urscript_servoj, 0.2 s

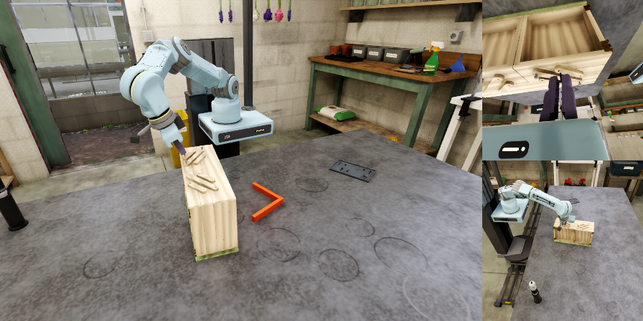R joints 51 59 38 51 -47 106 -146, 596 -342 206, -1 36 -93, -100 3 3, 6. Torso joints 488. Base. Camera 1268 -449 521, -81 35 -48, 41 91 -2
servoj([0.8966, 1.0384, 0.6680, 0.8892, -0.8267, 1.8452, -2.5403])
rq_move(235)
set_torso([0.488])
set_base([0.000, 0.000, 0.0000])

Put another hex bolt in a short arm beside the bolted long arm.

servoj([0.8953, 1.0405, 0.6686, 0.8922, -0.8245, 1.8384, -2.5350])
rq_move(255)
